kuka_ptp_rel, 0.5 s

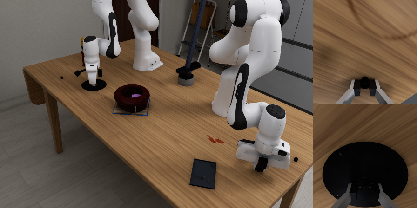R joints -5 22 5 151 -16 8 -131, 467 -334 17, 0 0 -100, -54 -84 0, 26. L joints -45 26 -7 142 12 13 -33, 329 735 19, 0 1 -100, -50 87 1, 15. Camera 1236 1090 859, -57 -63 -53, -75 66 3

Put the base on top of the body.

R: PTP_REL {A1 0.08, A2 0.24, A3 -0.14, A4 -0.07, A5 -0.13, A6 -0.17, A7 0.07}
R: GRIP(0.0)
L: GRIP(10.4)
